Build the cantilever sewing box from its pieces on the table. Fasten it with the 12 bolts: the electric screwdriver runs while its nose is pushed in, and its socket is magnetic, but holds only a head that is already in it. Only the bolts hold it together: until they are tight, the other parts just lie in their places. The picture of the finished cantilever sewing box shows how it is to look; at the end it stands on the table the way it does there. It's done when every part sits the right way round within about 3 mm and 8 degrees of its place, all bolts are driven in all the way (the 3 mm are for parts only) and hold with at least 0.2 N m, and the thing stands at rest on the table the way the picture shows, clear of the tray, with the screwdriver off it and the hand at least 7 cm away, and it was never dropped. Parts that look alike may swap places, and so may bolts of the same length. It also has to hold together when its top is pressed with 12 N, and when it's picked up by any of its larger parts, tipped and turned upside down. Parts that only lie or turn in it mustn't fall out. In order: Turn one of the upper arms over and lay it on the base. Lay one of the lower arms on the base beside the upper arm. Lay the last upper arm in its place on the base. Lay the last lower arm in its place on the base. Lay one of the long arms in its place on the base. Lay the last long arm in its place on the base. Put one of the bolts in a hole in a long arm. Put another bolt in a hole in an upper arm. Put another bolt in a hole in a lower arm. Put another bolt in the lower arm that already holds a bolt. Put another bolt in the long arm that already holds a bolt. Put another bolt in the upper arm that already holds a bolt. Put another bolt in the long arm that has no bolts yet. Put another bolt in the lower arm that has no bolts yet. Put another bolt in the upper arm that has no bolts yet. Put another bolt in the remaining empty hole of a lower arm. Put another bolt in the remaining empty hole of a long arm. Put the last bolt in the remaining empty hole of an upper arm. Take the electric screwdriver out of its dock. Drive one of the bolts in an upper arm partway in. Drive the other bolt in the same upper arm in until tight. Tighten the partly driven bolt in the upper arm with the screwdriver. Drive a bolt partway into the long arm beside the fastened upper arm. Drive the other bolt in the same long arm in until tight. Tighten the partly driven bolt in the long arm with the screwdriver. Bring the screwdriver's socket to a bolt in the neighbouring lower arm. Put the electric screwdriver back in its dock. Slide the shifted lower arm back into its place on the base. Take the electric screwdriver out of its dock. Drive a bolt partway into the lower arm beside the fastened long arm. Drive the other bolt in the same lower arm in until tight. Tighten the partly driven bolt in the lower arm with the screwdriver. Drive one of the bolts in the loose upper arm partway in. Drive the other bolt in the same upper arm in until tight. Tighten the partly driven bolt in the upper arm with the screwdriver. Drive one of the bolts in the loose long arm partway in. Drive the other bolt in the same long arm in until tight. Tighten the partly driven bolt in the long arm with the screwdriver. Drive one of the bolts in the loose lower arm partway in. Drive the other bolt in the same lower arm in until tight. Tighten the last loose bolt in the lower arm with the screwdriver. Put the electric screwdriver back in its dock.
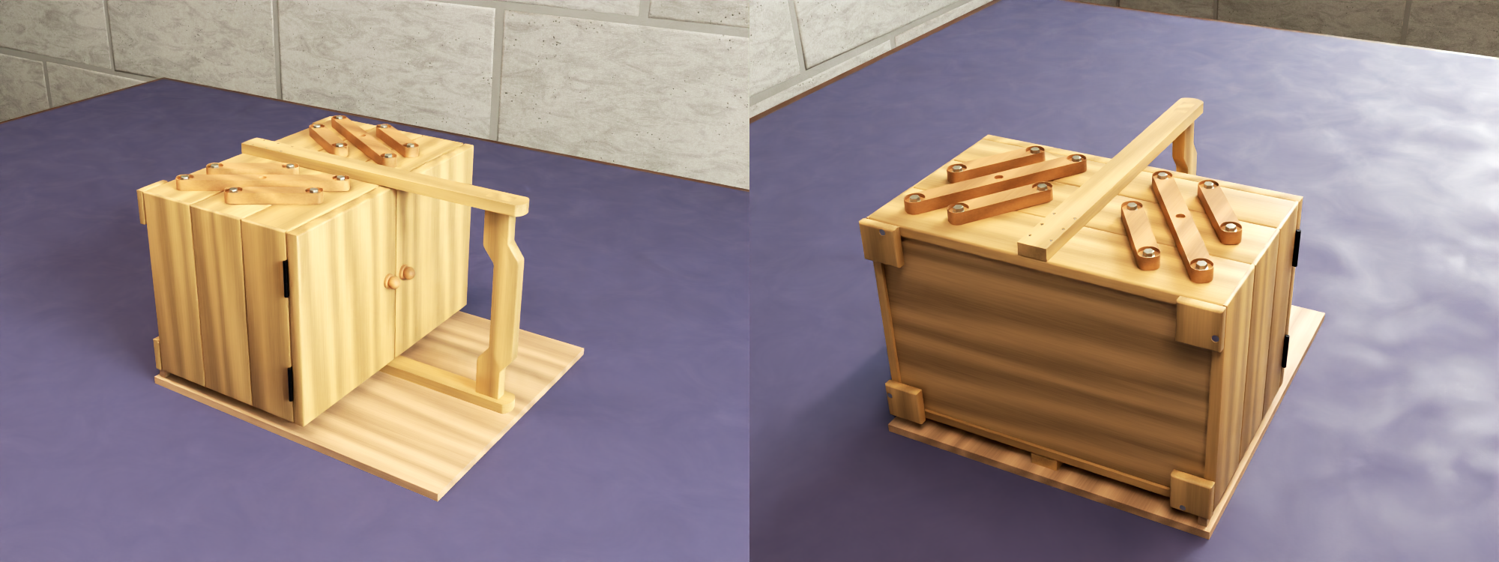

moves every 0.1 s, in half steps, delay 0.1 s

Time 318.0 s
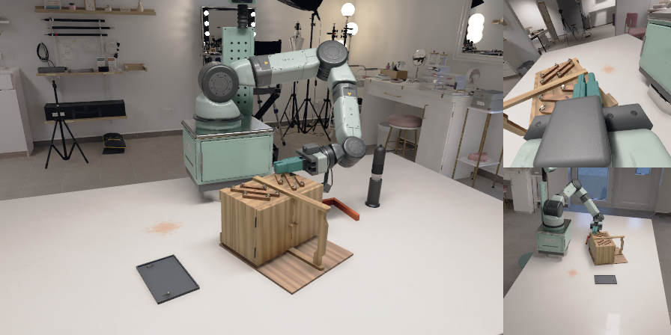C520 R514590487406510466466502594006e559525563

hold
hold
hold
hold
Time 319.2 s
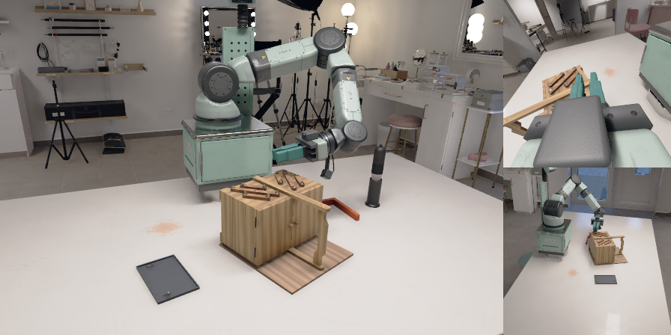C520 R512580483407517466466502594014e557516562

R464502430516500453500
R457510426519498449495
R453512428519498447500
R447512428519496447500
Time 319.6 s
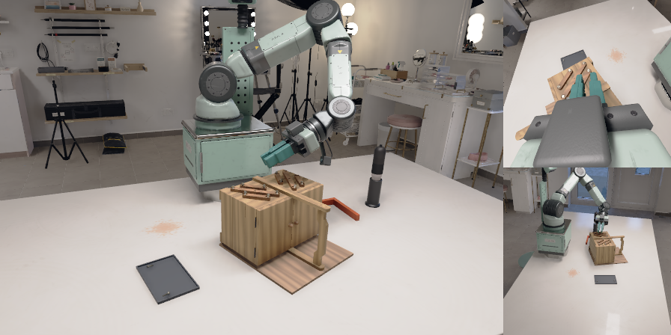C520 R504580469419551471466501594012e551497548

R443512431521494446500
R440514433523488448500
R435520439521484448500
R437530448521482454500e376448395
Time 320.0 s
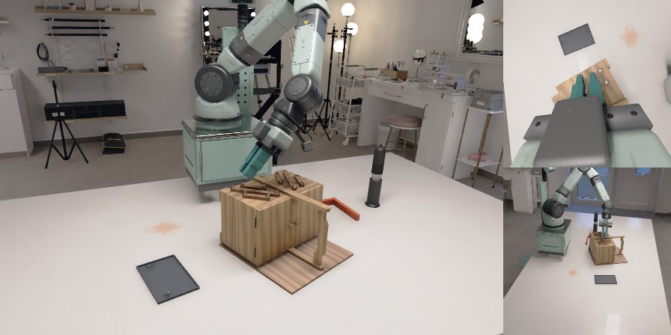C520 R492583455447582478461500592012e532477525

R441538456518484461500e390474404
R440546460517484465500e397494404
R425558459516480470500e393512399
R411570458513478477500
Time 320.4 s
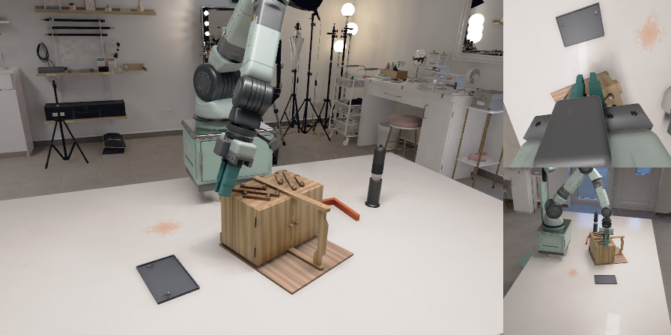C520 R478592445474596485450500587012e507470503

R397574460508478488500
R389574463503478495500
R389574470502478500500
R384576475500478500500
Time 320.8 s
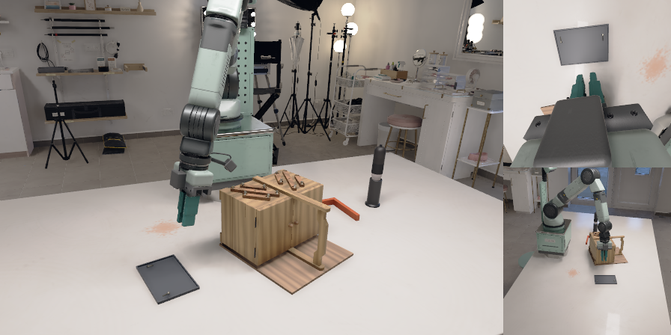C520 R457608437484598487437500577012e484478483

R398572484500480500500
R412570491500484500500
R444564496500490500500
R471554498498494500500
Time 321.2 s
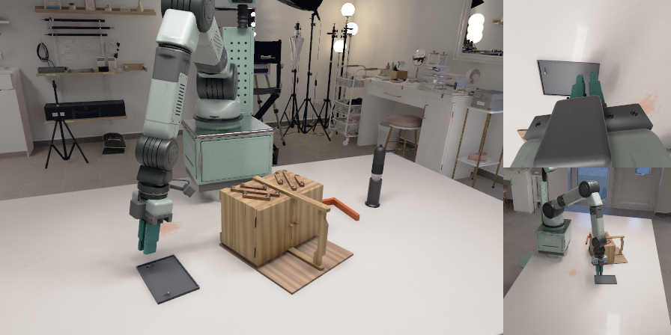C520 R436623434486598486427500568012e461490472

R490536500
R496518501
hold
hold
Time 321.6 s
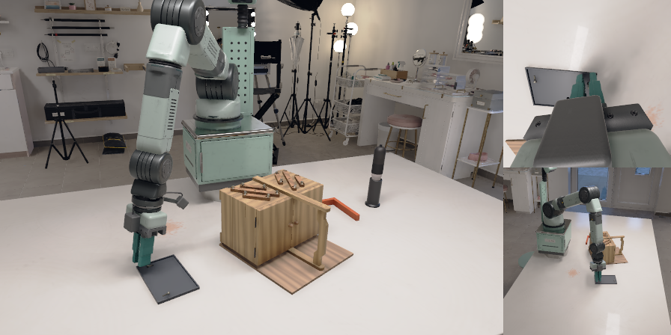C520 R434630434486598485426500567012e456497469

hold
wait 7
R502504502500498500500
R507510503500496500500
R507514505500494500500
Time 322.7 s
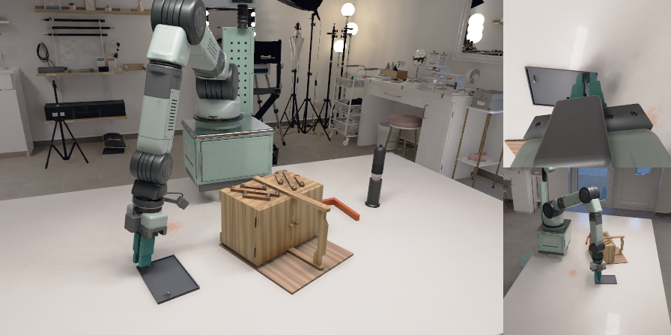C520 R434631434486598484425500566012e456497469

R505514503
R500510500
R502506498
R503502497
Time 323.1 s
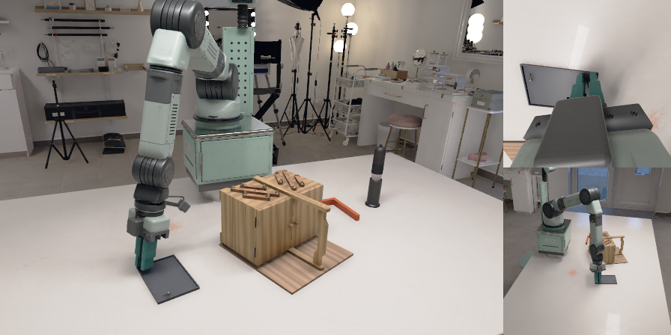C520 R435633434487598484424500564012e456499468

R505500495
R505500495
R505500495
R503502497
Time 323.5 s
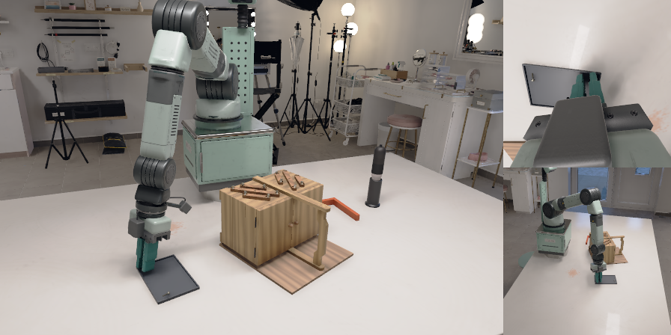C520 R436633433487598484424500565012e457499467

R502504498
R500506500
R500506500
R500504500
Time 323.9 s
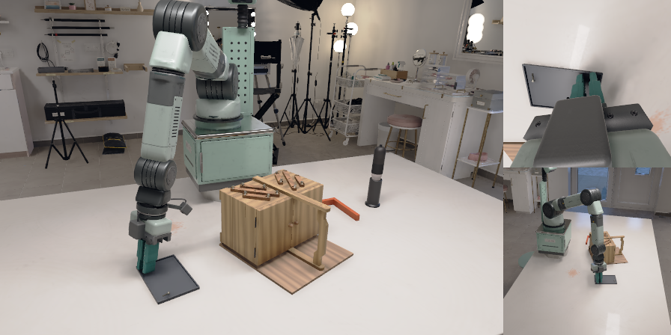C520 R436634433487598484424500565012e457500467

hold
R500502500500500500488
hold
hold
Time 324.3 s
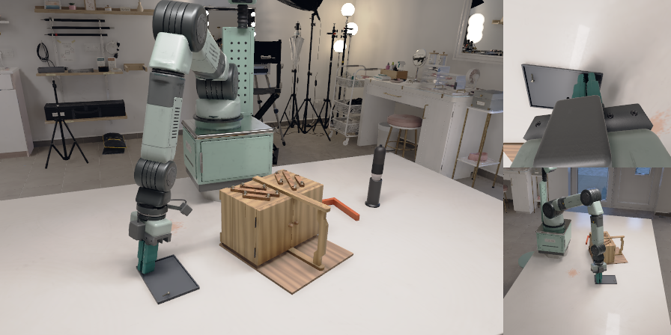C520 R437634433487598484424500565006e457500467

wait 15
R500498500
R500492500
R502474500
R504452499
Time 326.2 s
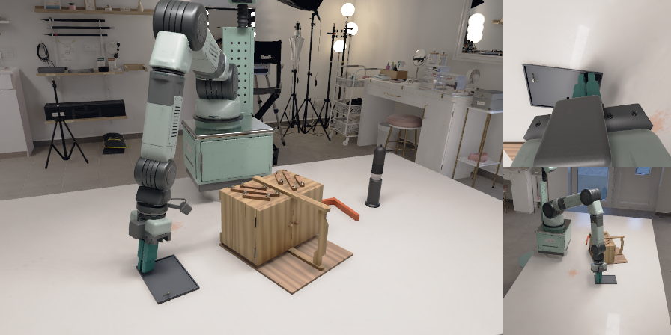C520 R437632433487598484424500565006e458498468

R519434502500502500500
R543424507497506503500
R571420517495508505500
R594418524493510506500
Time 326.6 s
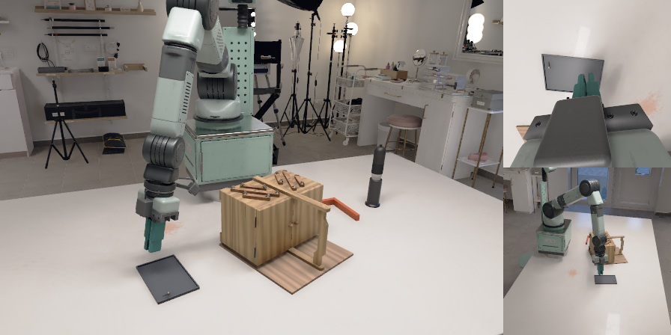C520 R443619434485597482425501567006e464489473

R605416530494512508500
R598422535494512508500
R599420541494512508500
R595420548494512510500e615456610
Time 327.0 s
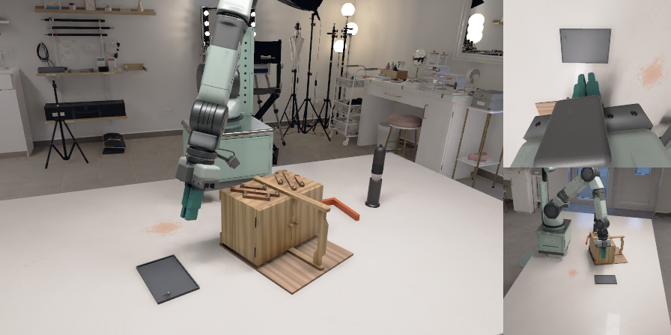C520 R464601441479595479431501572006e489475487

R590426554494512510500
R584438557494514510500
R579456560494514510500
R574476565492512510500
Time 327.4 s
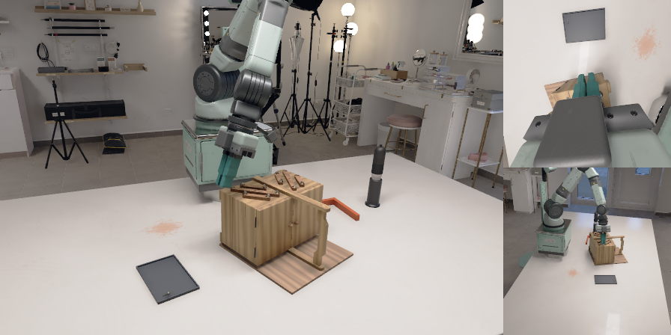C520 R485586454470592476440501580006e515467517

R567492569494512510500e568514593
R561498570494512510500
R557500573494512510500
R550502575494512510500
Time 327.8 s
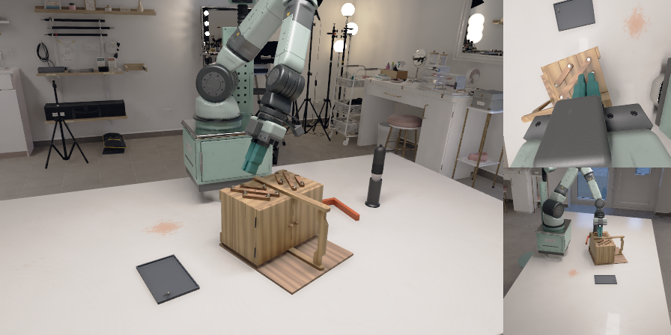C520 R497585467462589475446501584006e526470532

R543500572496512509500
R533500566496510509500
R522500552497508507500
R511500532499506504500
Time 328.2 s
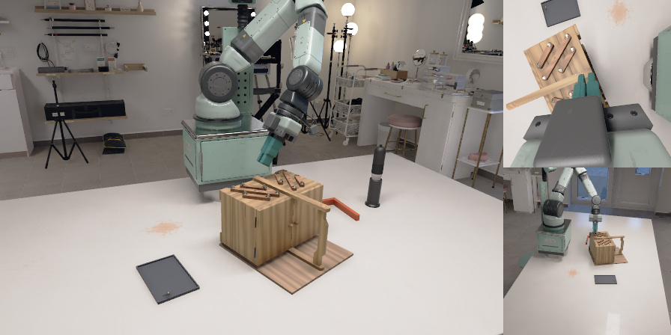C520 R505585482454585475453501588006e534475552

R506500517
hold
hold
hold
hold
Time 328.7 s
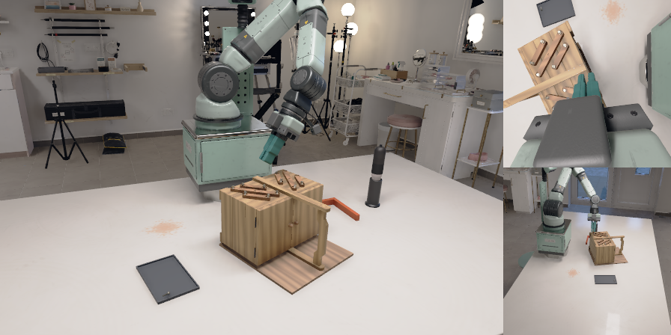C520 R506585485453585476455501589006e535476557

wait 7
R502500502497500505500
R505500503494500510500
R513498505487500523500e540556552
R523498511478502540500
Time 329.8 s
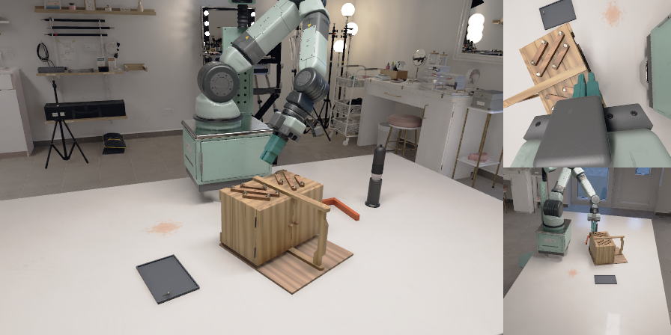C520 R507584486449581473455501589006e537479559

R530502516469502552500
R533506517466502559500
R535508517466502561500
R535508517465502561500
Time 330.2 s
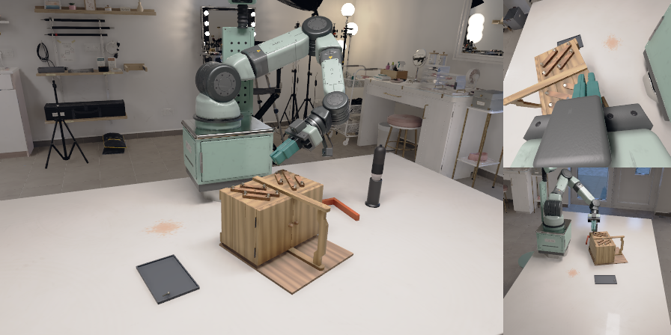C520 R514585489422548459455503589006e550507578

R530508516468502556500
R523508513471502552500
R514508509478502540500
R505506503487500523500
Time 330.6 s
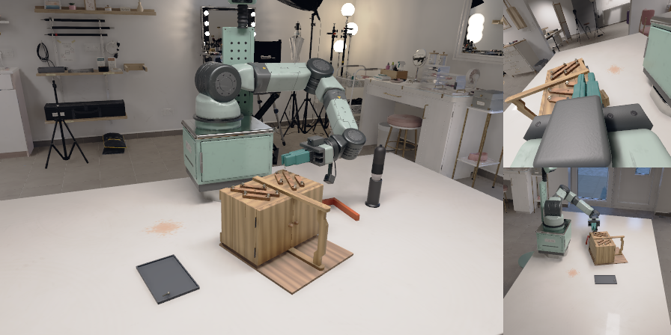C520 R520586492411503454454506589006e553541587

R500504500
R500504500
hold
hold
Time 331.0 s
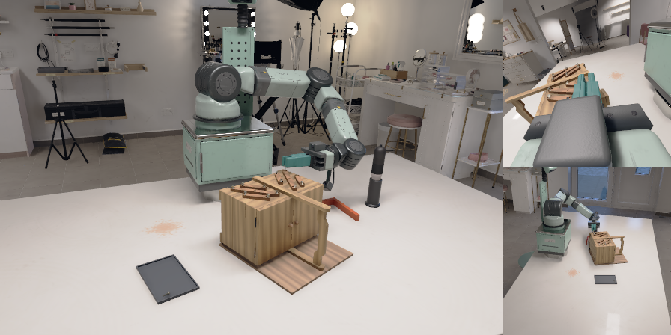C520 R520587492411496454454506588006e553549587

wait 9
R500502500
R498504500
R498506500
R500506500
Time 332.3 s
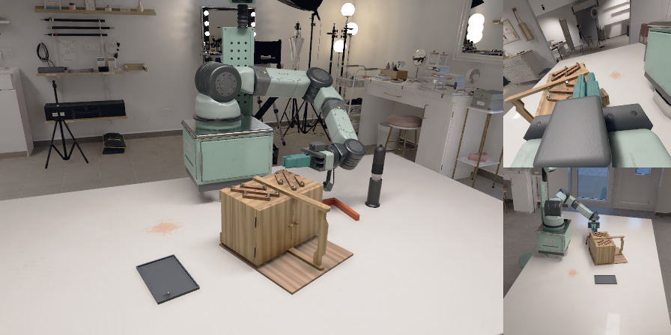C520 R520588492411496454454506588006e553549587

R502506500
R500504500
R500504500
R500504500
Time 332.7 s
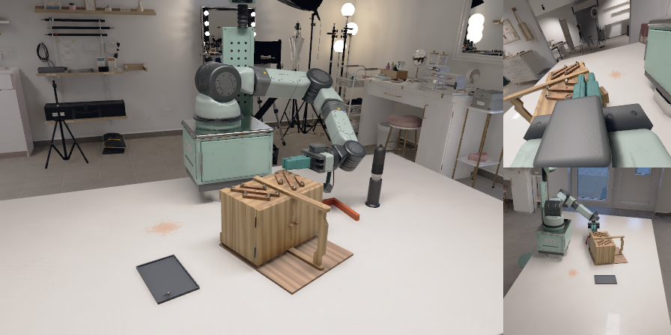C520 R520589492411496454454506588006e553549587

R500504500
hold
R500502500
R500502500
